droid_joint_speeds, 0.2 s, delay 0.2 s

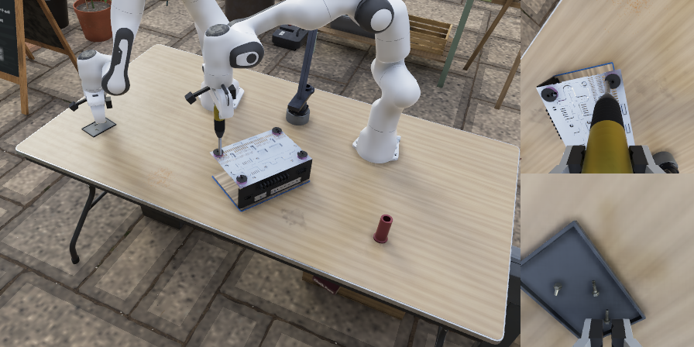R joints -35 26 -7 136 10 18 -3, 421 -702 34, 0 0 -100, -74 -67 0, 7. L joints 53 17 -5 100 1 63 3, 482 -117 303, 0 1 -100, -71 -71 -1, 37. Camera 1611 505 1215, -68 -28 -68, -42 91 5

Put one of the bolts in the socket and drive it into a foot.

[0.00, 0.00, 0.00, 0.00, 0.00, 0.00, 0.00, 0.89, -0.01, 0.00, 0.00, 0.00, 0.00, 0.00, -0.01, 1.00]
